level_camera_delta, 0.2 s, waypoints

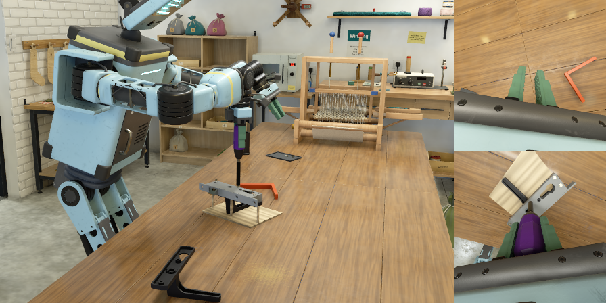R 44 385 1649, 1 100 0, 27 0 -96, 33. L 214 362 2042, 55 82 -14, -61 29 -74, 17. Base. Camera 637, 0 24 97, 100 -1 0

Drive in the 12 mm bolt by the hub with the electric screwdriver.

R499504500500500500467 L500500500
